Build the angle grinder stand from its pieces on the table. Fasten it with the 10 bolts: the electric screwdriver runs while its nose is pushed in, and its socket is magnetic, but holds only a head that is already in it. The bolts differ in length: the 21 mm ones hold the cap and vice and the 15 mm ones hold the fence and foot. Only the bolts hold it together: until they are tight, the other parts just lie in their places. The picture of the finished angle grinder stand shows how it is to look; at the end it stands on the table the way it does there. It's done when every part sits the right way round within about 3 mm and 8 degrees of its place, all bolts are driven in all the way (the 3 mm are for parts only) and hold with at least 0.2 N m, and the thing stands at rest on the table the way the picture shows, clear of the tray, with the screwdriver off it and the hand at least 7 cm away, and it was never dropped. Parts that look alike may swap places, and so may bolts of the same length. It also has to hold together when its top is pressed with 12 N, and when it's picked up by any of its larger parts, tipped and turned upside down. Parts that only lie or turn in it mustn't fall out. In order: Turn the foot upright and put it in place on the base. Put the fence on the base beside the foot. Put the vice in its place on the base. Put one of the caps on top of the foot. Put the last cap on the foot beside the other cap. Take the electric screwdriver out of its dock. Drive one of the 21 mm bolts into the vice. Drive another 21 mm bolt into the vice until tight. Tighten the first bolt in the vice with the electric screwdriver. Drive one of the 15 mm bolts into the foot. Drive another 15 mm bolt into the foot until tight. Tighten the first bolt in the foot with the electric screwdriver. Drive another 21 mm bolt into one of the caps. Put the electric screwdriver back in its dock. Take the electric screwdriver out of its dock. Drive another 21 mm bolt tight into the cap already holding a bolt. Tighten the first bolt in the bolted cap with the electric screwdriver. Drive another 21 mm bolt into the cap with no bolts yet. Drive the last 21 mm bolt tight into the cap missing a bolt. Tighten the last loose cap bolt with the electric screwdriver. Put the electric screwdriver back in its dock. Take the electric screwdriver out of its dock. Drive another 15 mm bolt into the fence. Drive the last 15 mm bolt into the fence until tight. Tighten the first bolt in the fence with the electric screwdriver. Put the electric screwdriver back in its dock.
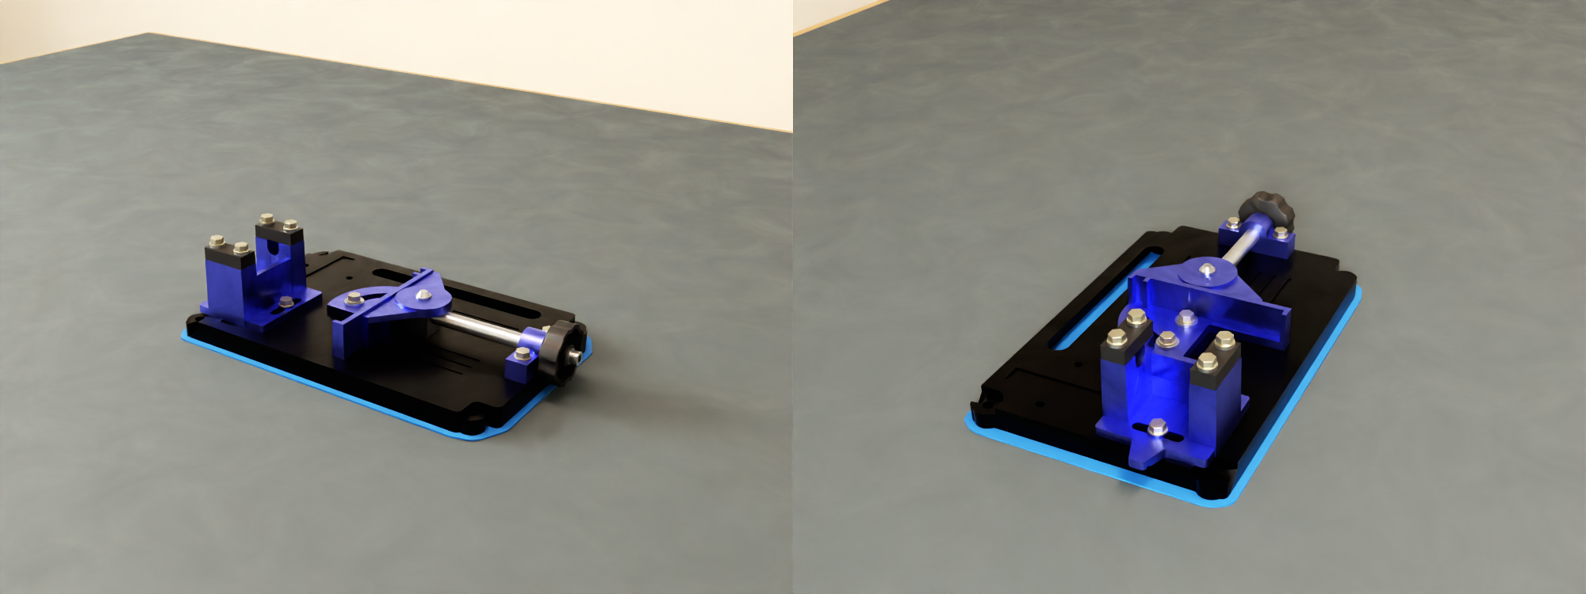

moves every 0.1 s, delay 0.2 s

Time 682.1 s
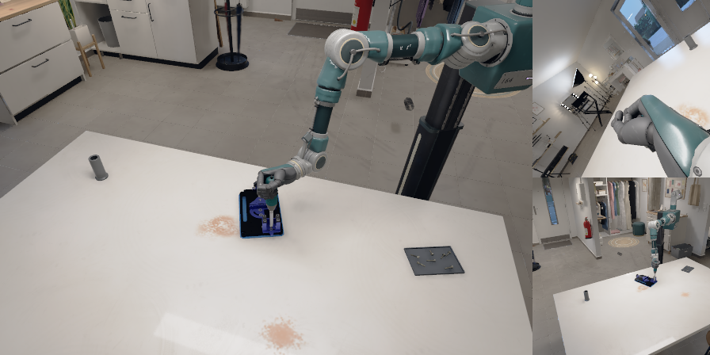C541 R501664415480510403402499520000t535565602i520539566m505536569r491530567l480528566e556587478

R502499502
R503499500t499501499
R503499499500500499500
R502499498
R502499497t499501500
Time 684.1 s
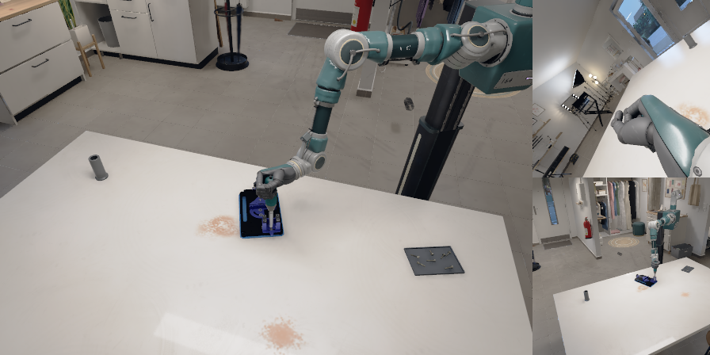C541 R501664415480509403402500521000t535565602i520539566m506536569r491530567l479528566e556587478

R502500499
R502500497t499501499
Ri500505490
Rr499511485
Rt499502499m499506486
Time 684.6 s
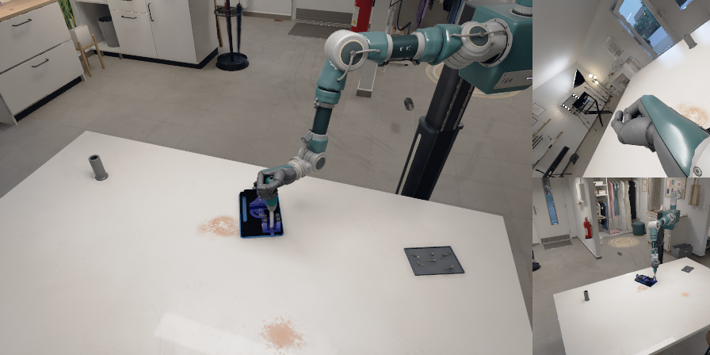C541 R501664415480509403402500520000t534565602i520539566m506536569r491530567l479528566e556587477

hold
Re503501485
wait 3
R501498500501501500500m500506486
Rt500502499
R501498501501500500500l498513482
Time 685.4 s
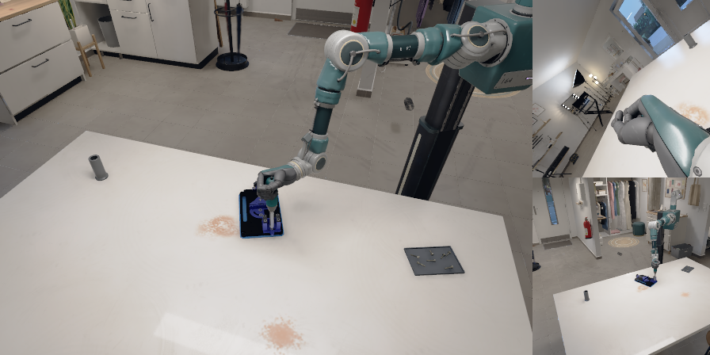C541 R501664414479509403402500521000t534565602i520539566m505536569r491530567l480528566e556587477

R500499502r498511485
Rt499501499
R500501502
R501502501
R501502501
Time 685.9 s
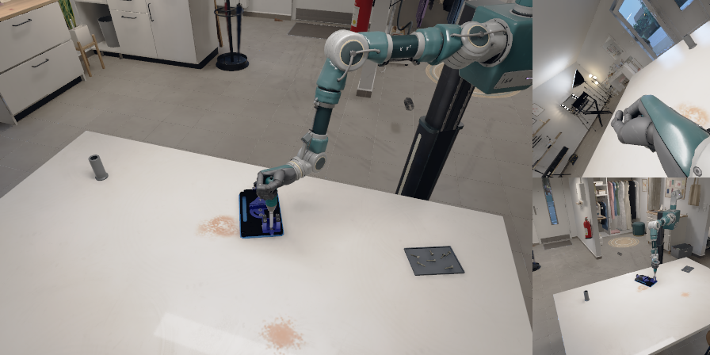C541 R501665415479509403402500521000t534565602i520539566m505536569r491530567l479528566e556587477

Rr499511485
R502500501
R502500501t500501500
R502501501
hold
